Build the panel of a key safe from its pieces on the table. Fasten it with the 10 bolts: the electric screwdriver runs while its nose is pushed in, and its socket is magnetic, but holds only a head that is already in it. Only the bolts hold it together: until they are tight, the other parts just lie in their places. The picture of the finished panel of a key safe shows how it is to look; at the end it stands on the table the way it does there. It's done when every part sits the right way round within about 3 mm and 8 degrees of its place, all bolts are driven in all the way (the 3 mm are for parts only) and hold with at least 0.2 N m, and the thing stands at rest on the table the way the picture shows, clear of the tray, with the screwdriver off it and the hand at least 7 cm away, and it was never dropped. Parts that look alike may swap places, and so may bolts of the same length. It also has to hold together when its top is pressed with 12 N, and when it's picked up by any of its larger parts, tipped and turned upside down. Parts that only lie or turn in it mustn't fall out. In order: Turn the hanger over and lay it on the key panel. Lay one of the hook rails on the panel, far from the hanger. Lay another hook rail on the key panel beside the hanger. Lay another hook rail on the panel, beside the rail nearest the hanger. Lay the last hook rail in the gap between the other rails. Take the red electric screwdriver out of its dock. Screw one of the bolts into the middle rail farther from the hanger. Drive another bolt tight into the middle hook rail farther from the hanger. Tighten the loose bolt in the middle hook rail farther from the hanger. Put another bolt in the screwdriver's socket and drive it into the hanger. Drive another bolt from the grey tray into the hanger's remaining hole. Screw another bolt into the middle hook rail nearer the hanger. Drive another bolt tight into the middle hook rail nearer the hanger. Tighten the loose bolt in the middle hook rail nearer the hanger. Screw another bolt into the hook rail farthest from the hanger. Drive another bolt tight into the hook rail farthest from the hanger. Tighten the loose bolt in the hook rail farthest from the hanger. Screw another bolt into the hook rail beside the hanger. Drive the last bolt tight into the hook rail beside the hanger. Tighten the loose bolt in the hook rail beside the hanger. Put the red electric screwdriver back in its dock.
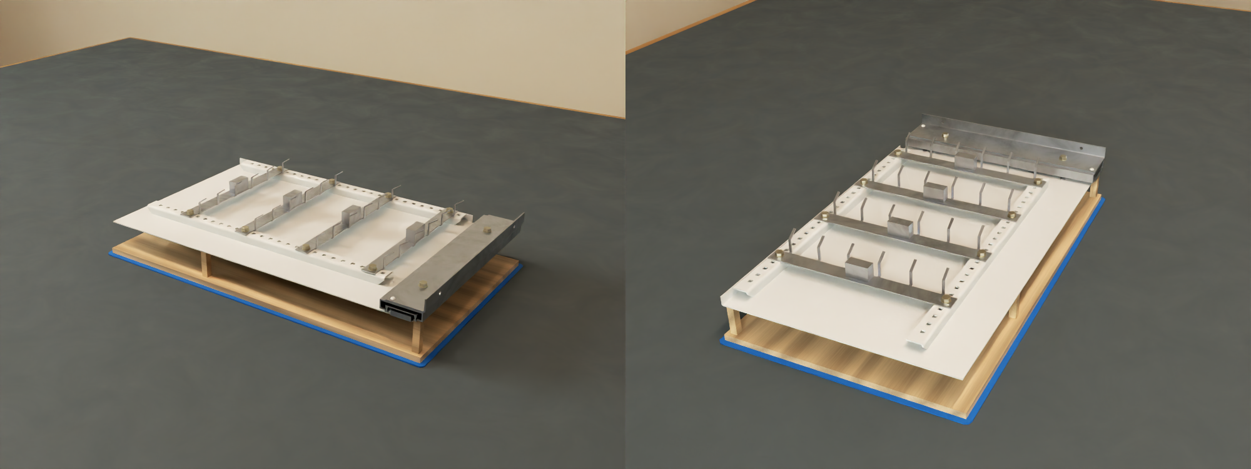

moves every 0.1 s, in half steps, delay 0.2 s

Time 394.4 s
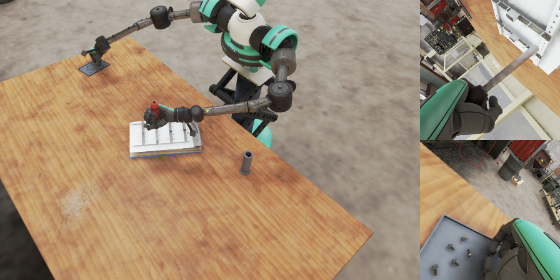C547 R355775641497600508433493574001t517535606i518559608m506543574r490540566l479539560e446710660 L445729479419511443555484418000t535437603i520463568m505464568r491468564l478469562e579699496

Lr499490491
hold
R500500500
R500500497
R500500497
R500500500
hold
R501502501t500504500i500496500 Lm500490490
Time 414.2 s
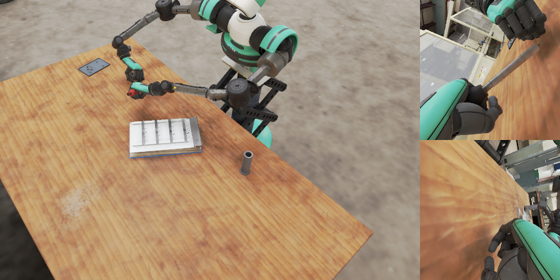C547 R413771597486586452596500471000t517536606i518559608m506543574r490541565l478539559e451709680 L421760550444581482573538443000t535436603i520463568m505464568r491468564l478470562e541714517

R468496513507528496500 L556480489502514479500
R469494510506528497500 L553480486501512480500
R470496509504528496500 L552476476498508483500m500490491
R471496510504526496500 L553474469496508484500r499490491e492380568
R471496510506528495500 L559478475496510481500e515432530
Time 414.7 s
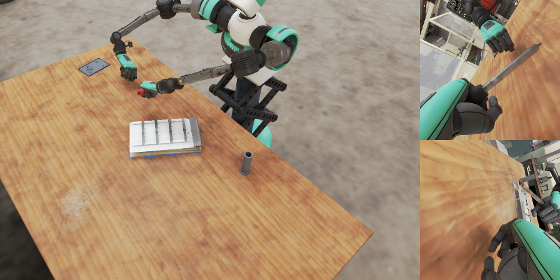C547 R404770601477590463584499446001t517535606i518559608m506543574r490540566l478539559e452707683 L436755547457589489571526434000t535436603i520463568m505464568r490468563l479469561e542676515

R463494513507536493500e500492503 L570474467491514481500e537446501
R451494515507544490500 L581466457485518484500i500492488e557450485
R444490519506548492500 L585456453478522491500l500491487e572452477
R448500521507548490500 L587462449472522496500e580464472
R447496519506548489500 L580460442467522506500e595472466
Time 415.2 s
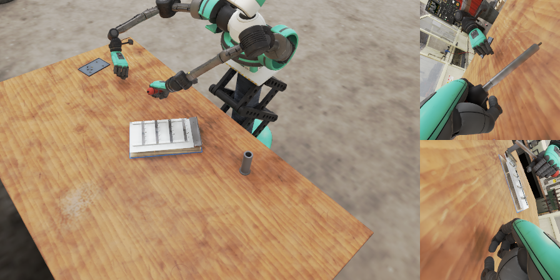C547 R394769604474593475564497423001t517535606i518559608m506543574r490540566l478539559e452705683 L453748537465593486565512425000t535436603i520462568m506464568r491468563l479469561e549655520

R447494517503548489500 L577460433464522514500e606488458
R446494518503550489500 L572464427461522526500l500492487
R444490519502550487500 L563464424461520537500e628534446
R444494519502548487500 L555470424462520544500
R444494516500548489500 L546470424464520547500
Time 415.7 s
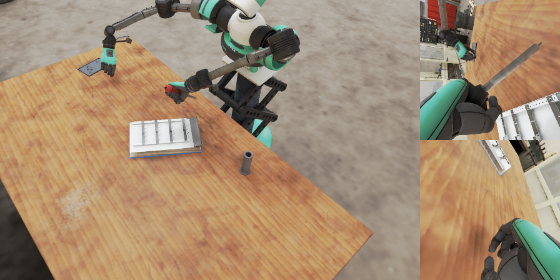C547 R381768610477597490526496403001t517535606i518559608m506543574r490540566l478539559e451705681 L472738521449579466549495413000t535436603i520462568m506464568r491468563l478469561e574651510

R444496516498550489500 L542472425467520550500
R444496519498550489500 L541476426470520550500i501492488
R447494519496546490500 L541478426473518547500e605644498
R450494520496542490500e489494477 L536480428476516544500
R450496520495542491500 L527486444480514538500
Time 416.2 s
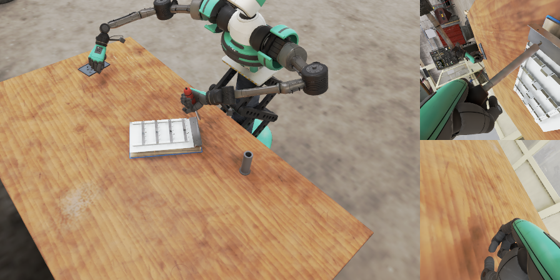C547 R367767615486599497482495402001t517535606i518559608m506543574r490540566l478539559e449705676 L482730502417539461537487408000t535436603i520462568m506464568r491468563l478469561e607678499

R444486519493544493500 L520490457485510531500m500490491
R455498520496538493500 L515506475492506518500i501492489
R461496514497532494500 L505510490497504508500
R476498509497520497500 L499510499
R488500505499510499500
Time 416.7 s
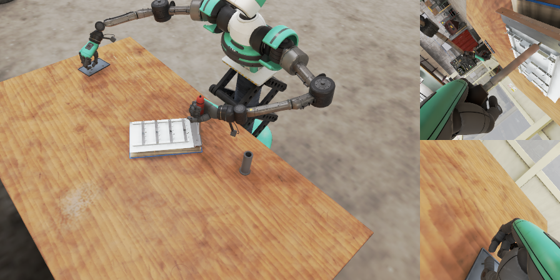C547 R355765619493600496449493414001t517535606i518559608m506543574r490540566l478539559e447705669 L487727491407511465533485407000t535436603i520462568m506464568r491468563l478469561e619695501

R497498503
hold
L501498501
Lr499490492
hold
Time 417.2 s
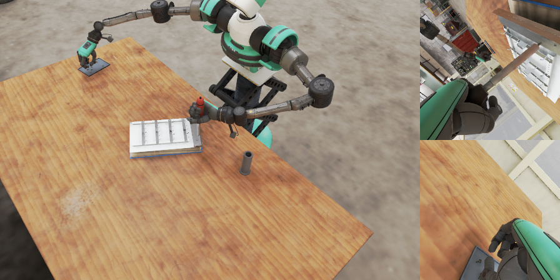C547 R352765620494600496443493418001t517535606i518559608m506543574r490540566l478539559e446705666 L487729491407511466532484407000t535436603i520462568m506464568r491468563l478469561e619696501

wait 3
L497500494
L492502483m499490492
L489506477
L492508486
L497508497
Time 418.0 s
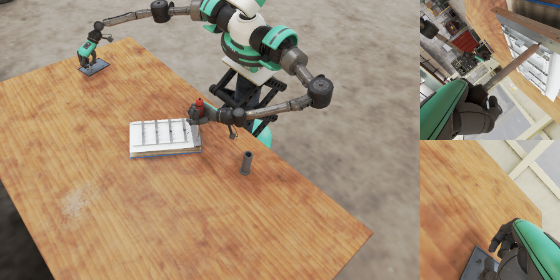C547 R352765620494600496443493418001t517535606i518559608m506543574r490540566l478539559e446705666 L486729489407511466532484407000t535436603i520462568m505464568r491468563l478469561e618696501

L500506503
L501506501r499491491
L501504501l500492487
hold
hold
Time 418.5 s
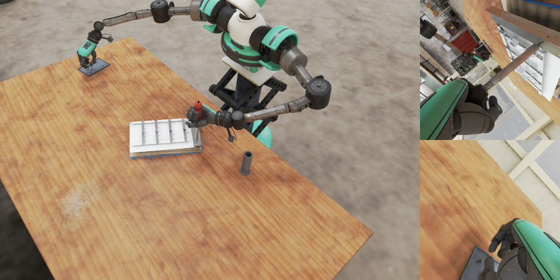C547 R352765620494600496443493418001t517535606i518559608m506543574r490540566l478539559e446705667 L485731488407511466532484407000t535436603i520462568m505464568r491468563l478469561e616697500

hold
hold
L500498500m500490491
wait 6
L500498500
hold
hold
L499500501i500492489
L499502501
L500504500
L501502501
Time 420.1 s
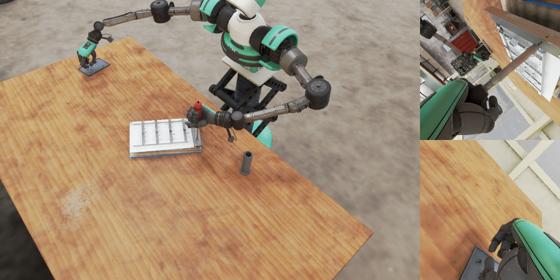C547 R352765620494600496443493418001t517535606i518559608m506543574r490540566l478539559e446705666 L485731488407511466532484407000t535436603i520462568m505464568r491468563l478469561e616697500

hold
L501502501m500490492
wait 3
L503498500
L503494500
L503492500
L501492499i501492489
hold
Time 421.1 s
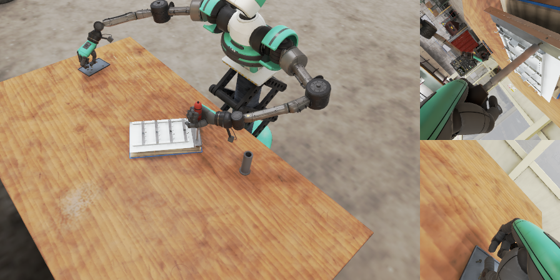C547 R352765620494600496443493418001t517535606i518559608m506543574r490540566l478539559e446705666 L485732488407511466532484407000t535436603i520462568m506464568r491468563l478469561e616697500

Ll501491487
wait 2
L501498501
hold
L503500500
L501502499
L500504500l500492487
L499504501
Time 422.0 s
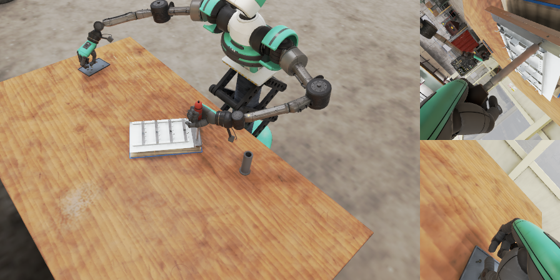C547 R352765620494600496443493418001t517535606i518559608m506543574r490540566l478539559e446705667 L485731488407511466532484407000t535436603i520462568m506464568r491468563l479469561e616697500

L501504501
hold
hold
hold
hold
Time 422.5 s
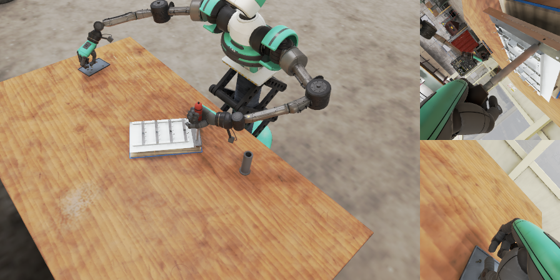C547 R352765620494600496443493418001t517535606i518559608m506543574r490540566l478539559e446705667 L485732488407511466532484407000t535436603i520462568m506464568r491468563l478469561e616697500

hold
L501500501
L501506501
L500512500
L500514500m499490491
L500516500
L501514499
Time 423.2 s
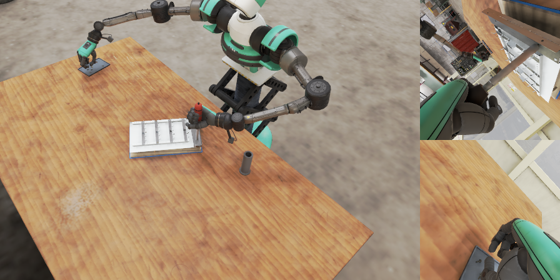C547 R352765620494600496443493418001t517535606i518559608m506543574r490540566l478539559e446705666 L485733488407511466532485407000t535436603i520462568m506464568r491468563l478469561e616698500

hold
hold
L501508499r499490492
L501508499
L501508499m500490491
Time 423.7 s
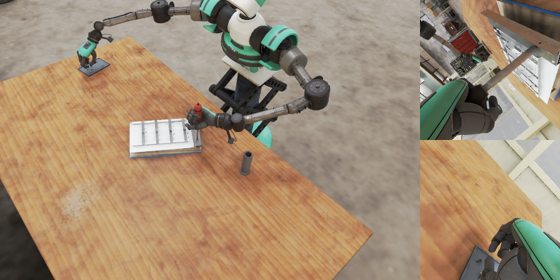C547 R352765620494600496443493418001t517535606i518559608m506543574r490540566l478539559e446705666 L485734488407512466532484407000t535436603i520462568m505464568r491468563l478469561e615698500

hold
L501508499
hold
hold
hold
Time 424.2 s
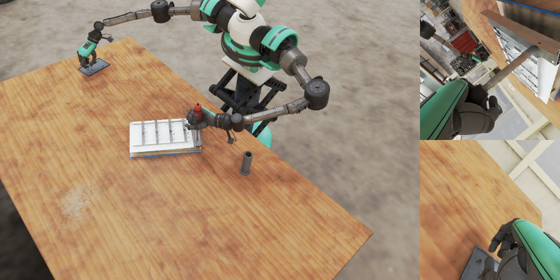C547 R352765620494600496443493418001t517535606i518559608m506543574r490540566l478539559e446705666 L485734488407512466532485407000t535436603i520462568m505464568r491467564l478469561e615698500

L501508499
hold
Lr499491491
L503508500l500492488
hold
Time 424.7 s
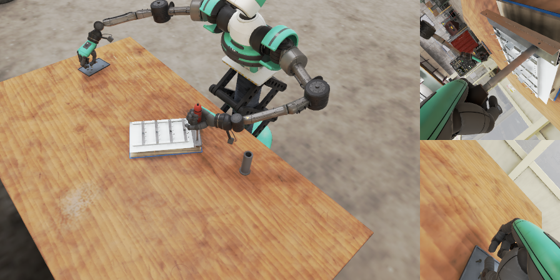C547 R352765620494600496443493418001t517535606i518559608m506543574r490540566l478539559e446705666 L485734487407512466532485407000t535436603i520462568m505464568r491467564l478469561e615698500

L501510499m500490492
L501508499
hold
L501508499
hold
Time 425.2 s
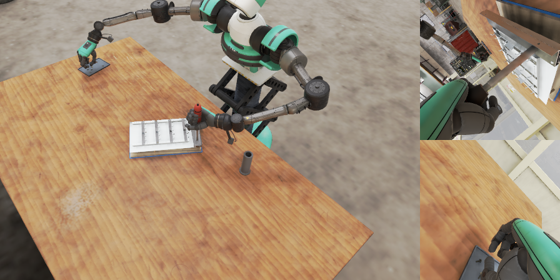C547 R352765620494600496443493418001t517535606i518559608m506543574r490540566l478539559e446705666 L485735488407512466532485407000t535436603i520462568m505464568r491468563l478469561e615698500

hold
hold
hold
L503508500499500501500
hold
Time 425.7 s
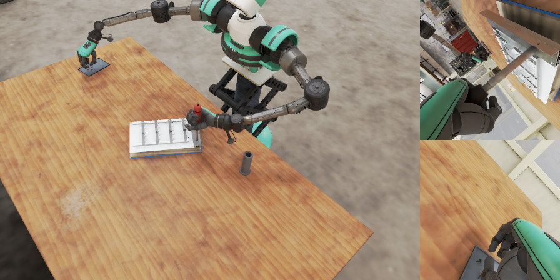C547 R352765620494600496443493418001t517535606i518559608m506543574r490540566l478539559e446705666 L485735487407512465533485407000t535436603i520462568m505464568r491468563l478469561e615698500

Ll500492487e514564515
L501506499
L504502496
L503496494
L501486499
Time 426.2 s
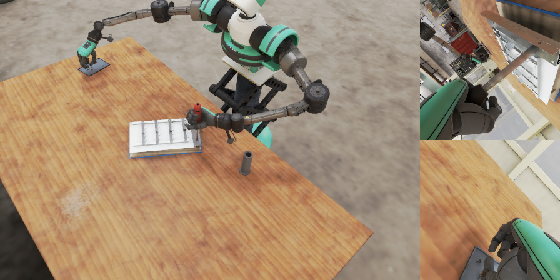C547 R352765620494600496443493418001t517535606i518559608m506543574r490540566l478539559e446705666 L485735488407512466532484407000t535436603i520462568m505464568r491468563l478469561e616703501

L501484499i501492489
L501474499m500490491
L501472501l501491487
L501474501
L501482501
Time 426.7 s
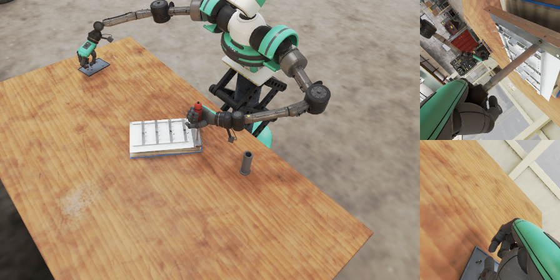C547 R352765620494600496443493418001t517535606i518559608m506543574r490540566l478539559e446705666 L485731487407511465533484407000t535436603i520462568m506464568r491468563l478469561e617704501

L501490499
hold
Lr499490492
hold
hold
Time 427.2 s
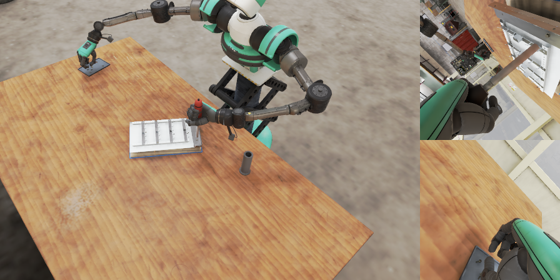C547 R352765620494600496443493418001t517535606i518559608m506543574r490540566l478539559e446705666 L485728487407511465533484407000t535436603i520462568m506464568r491468563l478469561e618703501

Ll500492487
hold
hold
hold
hold
hold
hold
hold
Lr498491491
hold
hold
hold
hold
hold
hold
hold
Lr499491491
hold
hold
hold
hold
Lm499490492
hold
hold
hold
Lr500490492
hold
hold
Li500492488m500490491
Lr499491491
hold
hold
hold
hold
Lr498491491
hold
hold
hold
hold
hold
Li501492489
hold
hold
hold
Lr499490492
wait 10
R501494501500506500500
R501490504500514500500 Lr500491491
R507490510501532499500
R511494515501548499500
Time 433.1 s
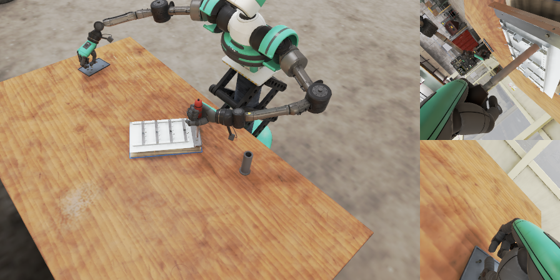C547 R352765620494600496441493420001t517535606i518559608m506543574r490540566l478539559e446704667 L485728487407511465533484407000t535436603i520462568m505464568r491467563l478469561e618703501

R514496515501556499500 Lr499491491
R515496513501558499500
R515500513500560497500
R512502516500560497500
R509502516501560499500
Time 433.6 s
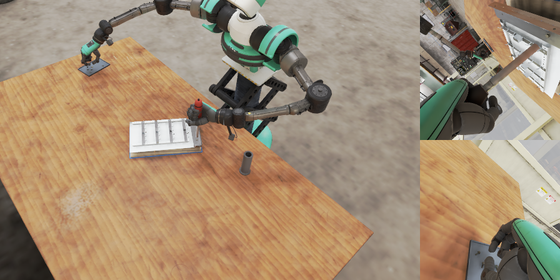C547 R355764623494600501413495451001t517535606i518559608m506543574r490540566l478539559e449699678 L485728487407511466533484407000t535436603i520462568m505464568r491468563l478469561e618703501

R509500516501562499500
R509498513500562500500e495492486
R511500515499560499500
R511500515500560497500
R512502516502560496500 Lr498491491
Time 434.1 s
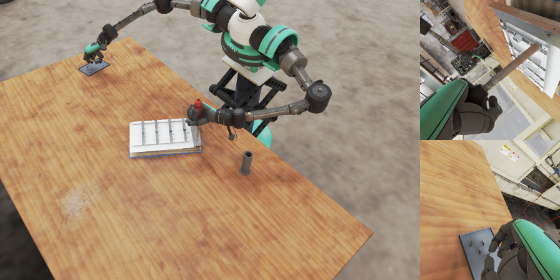C547 R358764627496600503400496502001t517535606i518559608m506543574r490540566l478539559e449697679 L485728487407511465533484407000t535436603i520462568m505464568r491468563l478469561e618703501

R512502516500560497500
R514502515500560497500
R512502513500560497500
R512502513499560496500e488500451
R512504516499560496500 Lm500490492
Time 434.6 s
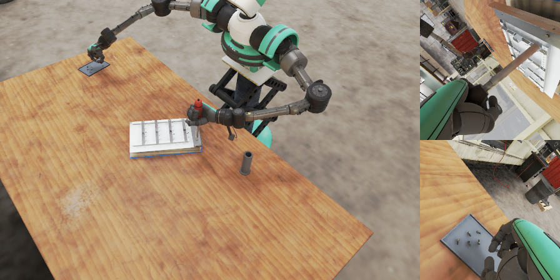C547 R360765631500600503414498551001t517535606i518559608m506543574r490540566l478539559e447698672 L485728487407511465533484407000t535436603i520462568m505464568r490468563l478469561e618703501

R511500517500560497500
R512500516499558499500
R512500516499556499500
R509502513499548499500
R507502510499536499500 Lr499490492
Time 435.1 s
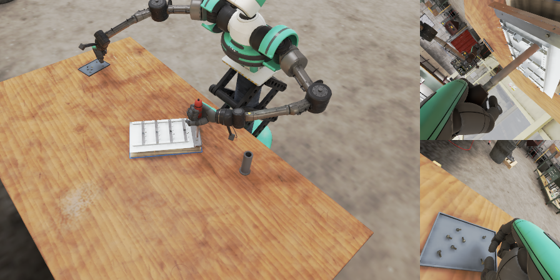C547 R363765635502600501450501587001t517535606i518559608m506543574r490540566l478539559e444699661 L485728487407511465533484407000t535436603i520462568m506464568r490468563l478469561e618703501

R504500504
R503498503501506499500
hold
Ll500492487
Lr499491491
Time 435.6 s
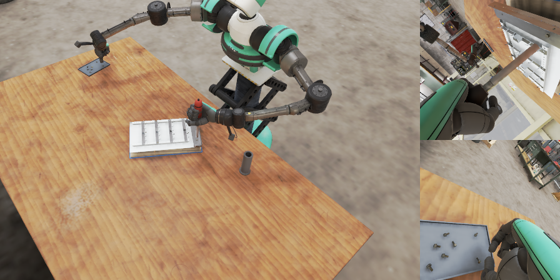C547 R364765636504600500470501595001t517535606i518559608m506543574r490540566l478539559e444701653 L485728487407511465533484407000t535436603i520462568m506464568r491467563l478469561e618703501

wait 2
Lm500490491
hold
R500502500
R500512503
R501526504499500501500
R501536501
R500540500
R501532499
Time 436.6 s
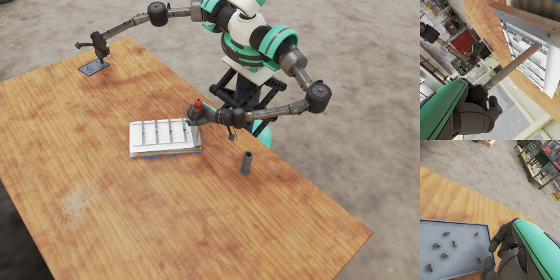C547 R364768637504600500470501595001t517535606i518559608m506543574r490540566l478539559e444702653 L485728487407511465533484407000t535436603i520462568m506464568r491468563l478469561e618703501

R500522500
hold
hold
hold
R500500500
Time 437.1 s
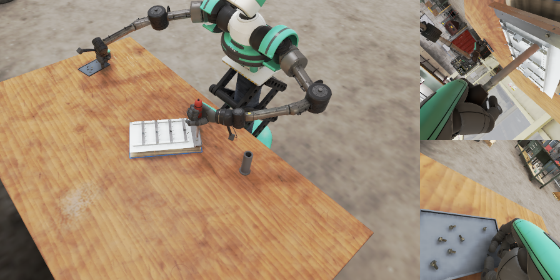C547 R364775637503600500470501595001t517535606i518559608m506543574r490540566l478539559e445706650 L485728487407511465533484407000t535436603i520462568m506464568r491468563l478469561e618703501

Lm499490492
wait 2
Rt501499500
R501502499
hold
R500500500t500499501 Lm500490491
Rt500504501i501495500
hold
R501500501i500495500
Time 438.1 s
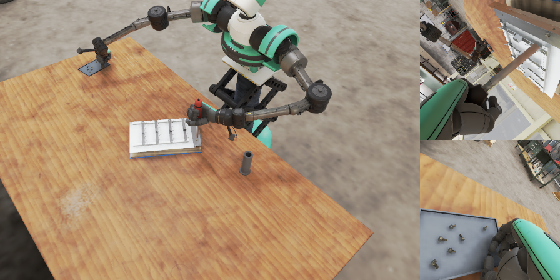C547 R364775637503600499470501595001t518535606i518559608m506543574r490540566l478539559e445706650 L485728487407511465533484407000t535436603i520462568m505464568r491468563l478469561e618703501

R501500501i500495500
Rt500502500
Rt499503500
Rt500500499i500499499
Rt500502498i501497498m500500498r500500498l501500498
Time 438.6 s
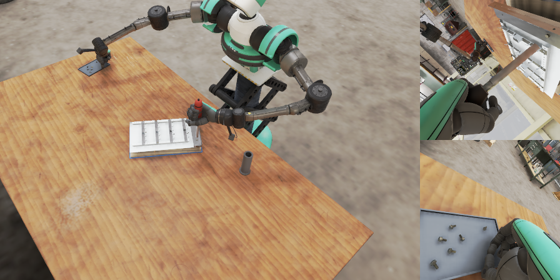C547 R364775637503600500470501595000t518539607i519552608m506543574r490540566l478539559e445706650 L485728487407511465533484407000t535436603i520462568m505464568r491468563l478469561e618703501

R500502500m500500497r500500497 Ll501491487
Ri501496498m500500497l501500497
Rt500503498m500500497r500500497
Rm500500497r500500497l500500498
Rt500503499m500500497l500500498
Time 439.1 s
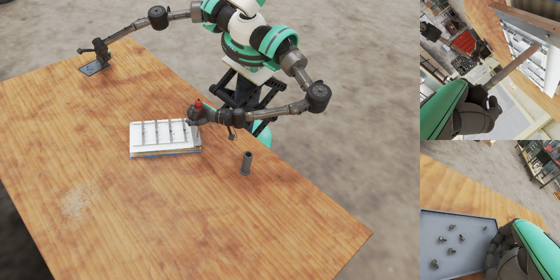C547 R364775637503600500470501595000t518539606i520552608m506543571r490540563l479539557e445706650 L485728487407511465533484407000t535436603i520462568m505464568r491468563l478469561e618703501

Rm500500497r500501498
Rr500501498l500501498
Rm500501498 Ll500492487
Rr500501499
hold
hold
